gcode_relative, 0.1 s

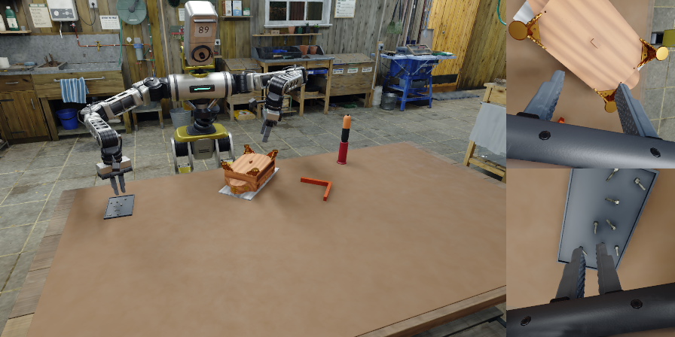R 479 -387 818, 0 1 -100, 44 -90 -1, 14. L 474 188 975, -17 -20 -96, -97 21 13, 60. Base. Camera 1610 -195 1407, -86 25 -44, 29 96 0

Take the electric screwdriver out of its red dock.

T1 G91 G1 X3.0 Y-1.2 Z-0.2 A0.1 B0.0 C-3.1 S14.4
T2 G91 G1 X-3.1 Y20.1 Z6.8 A1.0 B0.4 C4.6 S60.1
